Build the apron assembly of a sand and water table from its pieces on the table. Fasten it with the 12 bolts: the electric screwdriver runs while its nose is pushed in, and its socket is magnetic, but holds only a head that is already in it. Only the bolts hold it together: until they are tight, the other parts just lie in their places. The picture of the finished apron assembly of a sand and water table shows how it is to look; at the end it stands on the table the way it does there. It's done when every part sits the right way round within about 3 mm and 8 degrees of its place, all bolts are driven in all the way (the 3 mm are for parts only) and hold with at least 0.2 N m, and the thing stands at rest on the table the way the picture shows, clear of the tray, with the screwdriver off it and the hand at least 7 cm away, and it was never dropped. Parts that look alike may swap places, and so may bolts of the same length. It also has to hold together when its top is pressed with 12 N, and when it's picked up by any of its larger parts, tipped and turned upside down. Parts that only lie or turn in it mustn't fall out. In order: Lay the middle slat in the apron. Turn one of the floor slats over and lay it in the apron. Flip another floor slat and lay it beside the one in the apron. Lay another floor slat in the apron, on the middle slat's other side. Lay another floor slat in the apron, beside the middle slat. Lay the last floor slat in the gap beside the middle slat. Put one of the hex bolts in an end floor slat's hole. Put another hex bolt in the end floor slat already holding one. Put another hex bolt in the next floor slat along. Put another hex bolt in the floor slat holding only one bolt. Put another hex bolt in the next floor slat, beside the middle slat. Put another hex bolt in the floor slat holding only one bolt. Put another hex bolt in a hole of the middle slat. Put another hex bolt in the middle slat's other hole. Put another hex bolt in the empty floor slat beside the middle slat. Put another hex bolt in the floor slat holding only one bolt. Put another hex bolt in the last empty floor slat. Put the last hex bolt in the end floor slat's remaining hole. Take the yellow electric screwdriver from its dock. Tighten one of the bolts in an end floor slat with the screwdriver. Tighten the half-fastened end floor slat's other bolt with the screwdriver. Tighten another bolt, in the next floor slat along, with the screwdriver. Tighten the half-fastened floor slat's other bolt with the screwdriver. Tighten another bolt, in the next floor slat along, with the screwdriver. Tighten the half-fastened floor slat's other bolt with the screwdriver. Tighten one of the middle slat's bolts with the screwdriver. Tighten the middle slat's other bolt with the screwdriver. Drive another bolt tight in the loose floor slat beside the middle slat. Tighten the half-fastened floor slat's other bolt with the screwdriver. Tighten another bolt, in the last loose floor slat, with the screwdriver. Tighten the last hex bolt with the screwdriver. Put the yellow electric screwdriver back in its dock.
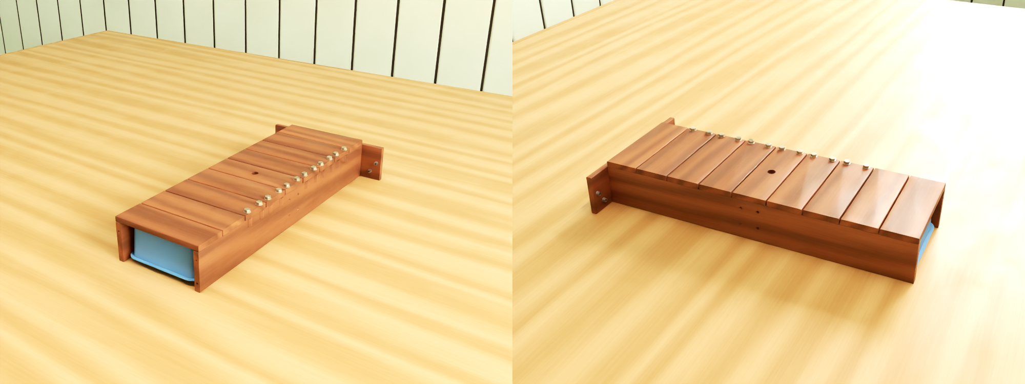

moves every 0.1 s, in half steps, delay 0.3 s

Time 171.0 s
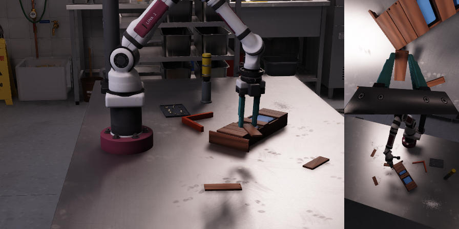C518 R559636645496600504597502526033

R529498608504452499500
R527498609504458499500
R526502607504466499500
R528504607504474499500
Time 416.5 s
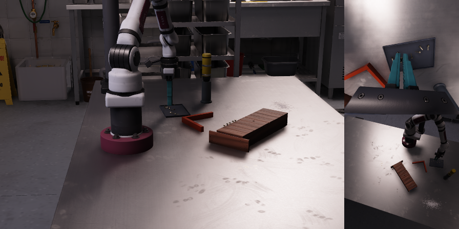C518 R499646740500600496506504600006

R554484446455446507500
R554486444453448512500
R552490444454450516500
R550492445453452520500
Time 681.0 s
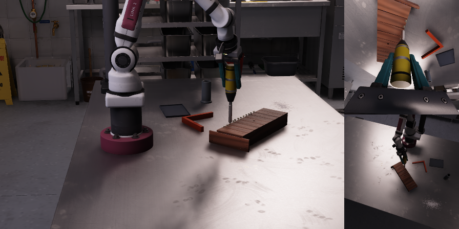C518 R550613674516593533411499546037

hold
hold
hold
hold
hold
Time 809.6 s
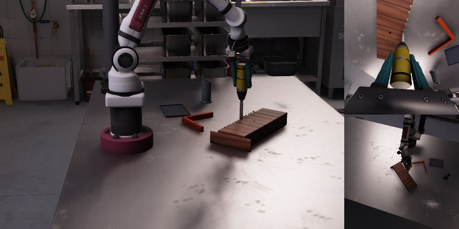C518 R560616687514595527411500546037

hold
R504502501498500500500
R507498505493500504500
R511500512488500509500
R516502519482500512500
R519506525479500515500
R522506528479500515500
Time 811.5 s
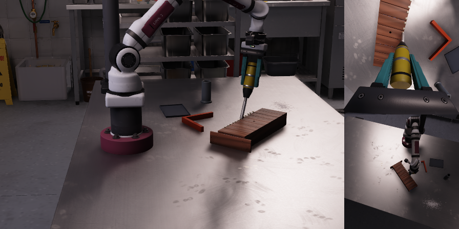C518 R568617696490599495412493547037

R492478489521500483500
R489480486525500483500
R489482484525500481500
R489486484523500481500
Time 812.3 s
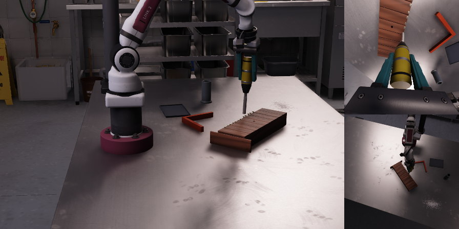C518 R565611692509598520411499546037

R500498498
hold
R500498500500500498500
hold
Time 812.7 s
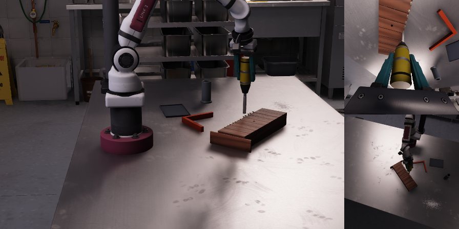C518 R564611690513596526411499546037

hold
hold
hold
hold
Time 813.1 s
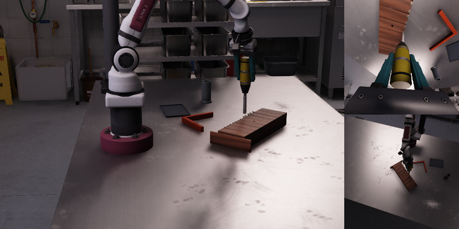C518 R564611690514596526411500546037

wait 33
R498500500
R496504499
R496506499
R498506498
R498504500
R498504500
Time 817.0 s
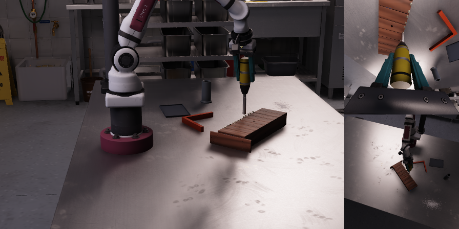C518 R563612690514596526411500546037

R498504500
R500504500
R500504500
R500504500
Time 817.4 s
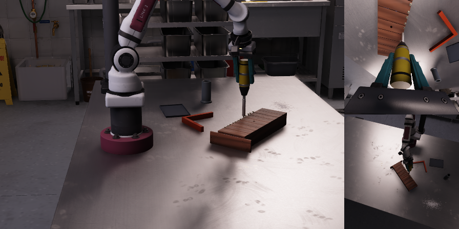C518 R563613690514596526411500546037

R500504500
R500506500
R500506500
R502506500
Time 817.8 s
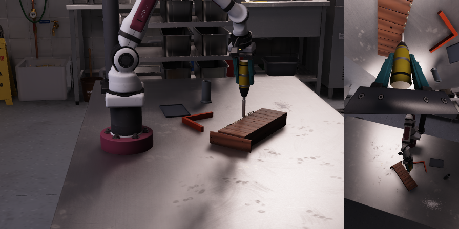C518 R563614690514596526411500546037

R502506500
R500506500
hold
hold
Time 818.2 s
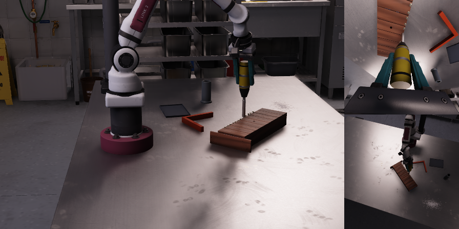C518 R563614690513596526411500546037

hold
hold
R500506500
hold
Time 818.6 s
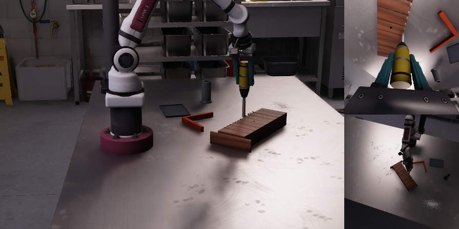C518 R563615690514596526411500546037

hold
hold
R500506500
hold
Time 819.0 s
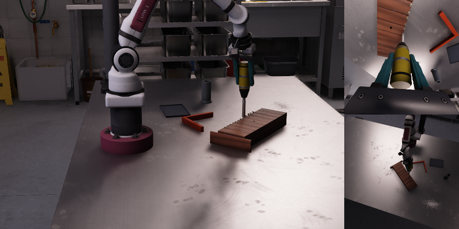C518 R563615690514596526411500546037

hold
hold
hold
hold
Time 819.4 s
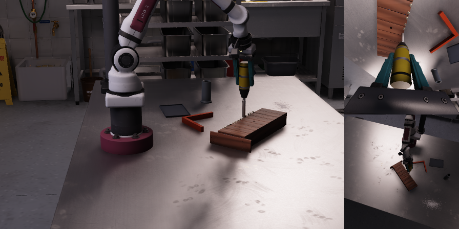C518 R563615690514595526411500546037

hold
R500506502
hold
hold
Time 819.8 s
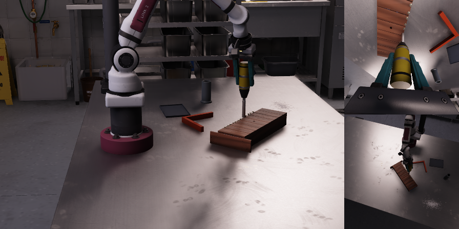C518 R563615690514595526411500546037

hold
R500506500
hold
hold
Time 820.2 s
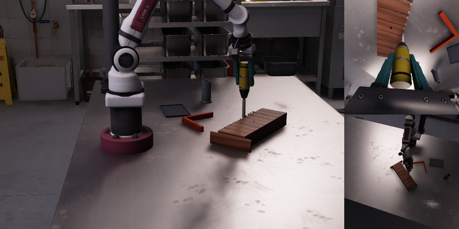C518 R563615690513596526411500546037

hold
hold
R500506500
hold
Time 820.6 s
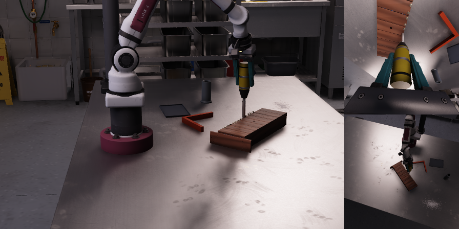C518 R563615690514596526411500546037

R500506500
hold
hold
hold
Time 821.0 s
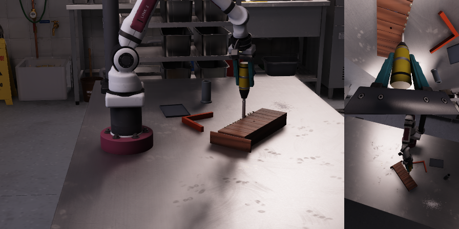C518 R563615690514595526411500546037

hold
R500506500
hold
hold
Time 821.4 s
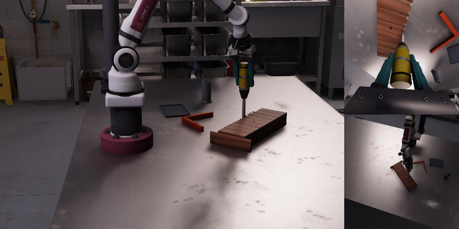C518 R563616690514596526411500546037

R502506502
hold
R500506500
R500506500
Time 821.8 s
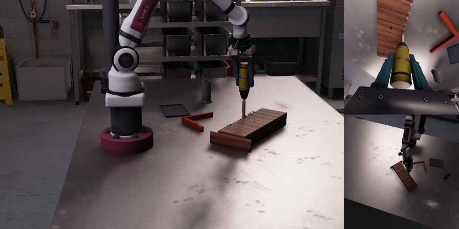C518 R563616690514595526411500546037

hold
hold
hold
hold
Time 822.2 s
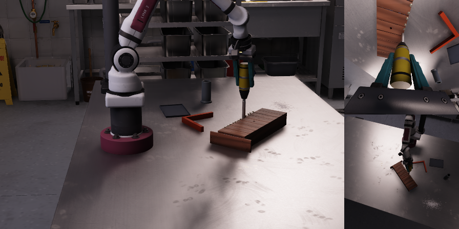C518 R563616690513596526411500546037

hold
hold
hold
hold
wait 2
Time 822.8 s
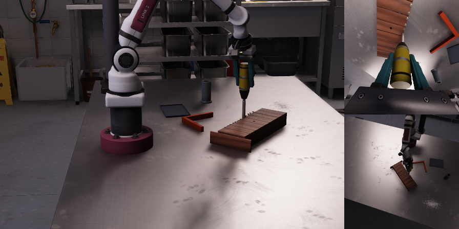C518 R563616690513596526411500546037

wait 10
R502504502
R503502504496500501500
R508500509493500506500
R513502516488500509500
R517504523482500514500
R521508530479500515500
R523508534480500514500
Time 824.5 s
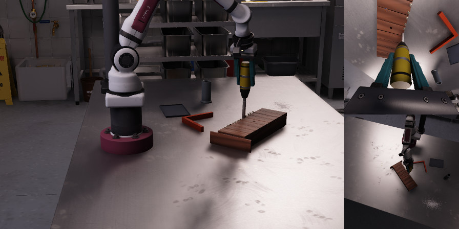C518 R564615691510597522411498546037

R523508532482500514500
R520508527484500511500
R516508517488498509500
R510506510491498506500
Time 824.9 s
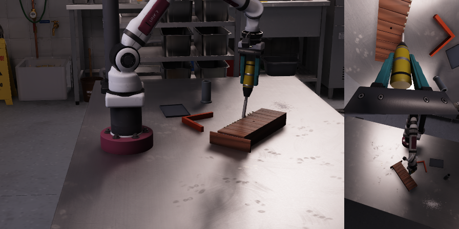C518 R568616696496600504412495547037

R507502505
hold
R504496499
R502492500
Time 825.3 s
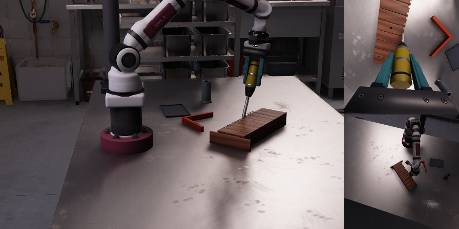C518 R570618700488599494412492547037

R502486498
R497482496505500493500
R494478493512500489500
R492478489518500486500
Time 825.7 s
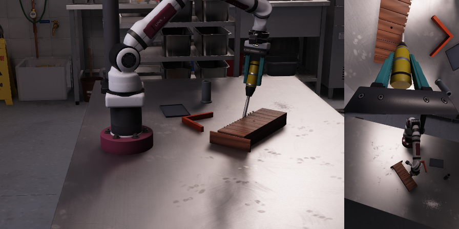C518 R570617699489599495412493547037

R489478486523500483500
R487482486525500483500
R487486484525500483500
R487490484521500483500
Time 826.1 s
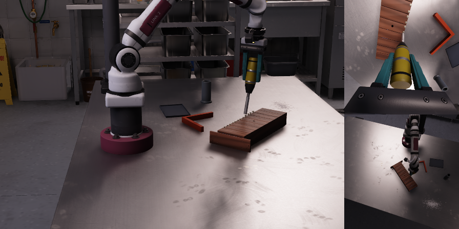C518 R569613698498600505412496546037

R489494484518500486500
R491496488511500492500
R496498493505500497500
hold
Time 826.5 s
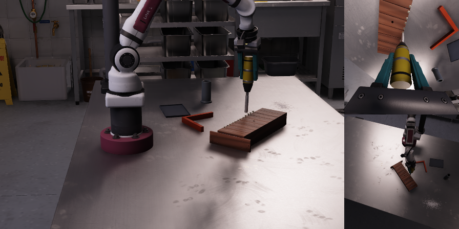C518 R566611695510597522411499546037

hold
hold
hold
hold
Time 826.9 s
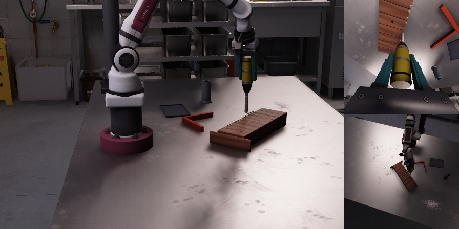C518 R566611694513596526411499546037

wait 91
R498500498
R495502497
R497502496
R498504498
R500504500
R500504500
R500504500
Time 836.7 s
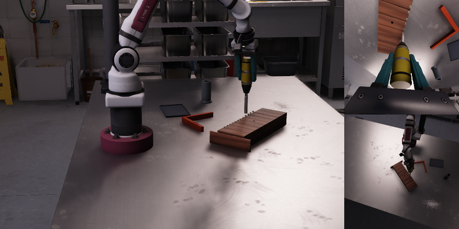C518 R565612693513596526411499546037

R500504498
R500502500
R500502500
hold
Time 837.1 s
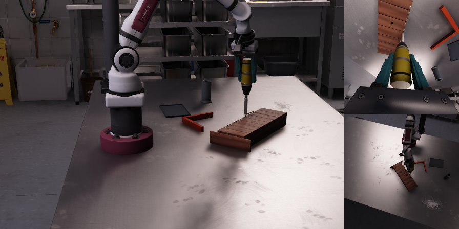C518 R565613693513596526411499546037

R500504500
R500506502
R500508502
R500508500
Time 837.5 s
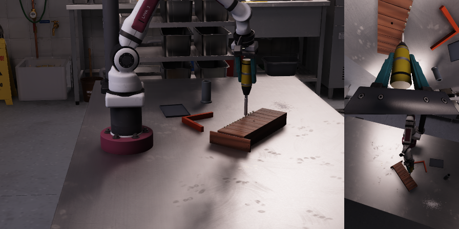C518 R565613693513596526411499546037

R500508500
hold
hold
hold
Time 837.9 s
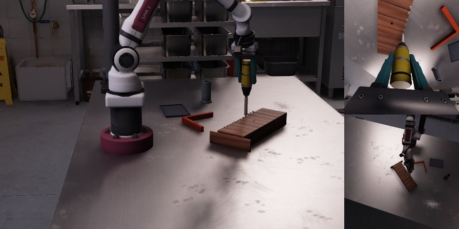C518 R565614693513596526411499546037

R500506500
hold
hold
hold
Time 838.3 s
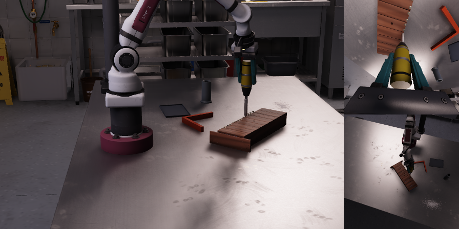C518 R565614693513596526411499546037

hold
R500506502
hold
hold
